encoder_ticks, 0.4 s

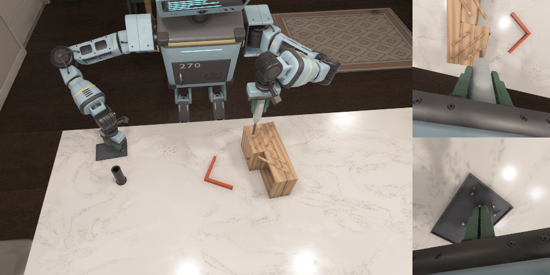R joints 61 83 -71 120 -112 65 -107, 330 -423 22, 1 0 -100, 54 84 0, 2. L joints 110 43 -63 114 -81 113 -104, 426 197 337, 0 -2 -100, 5 -100 2, 32. Torso joints 440. Base. Camera 1159 -60 1166, -60 4 -80, 8 100 -1
2741,2998,1243,3411,774,2787,830,2,3305,2536,1329,3350,1132,3331,865,32,440,0,0,2048

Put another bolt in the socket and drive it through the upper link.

2773,3010,1274,3451,831,2820,881,0,3380,2513,1258,3356,1197,3181,887,1,437,0,0,2048
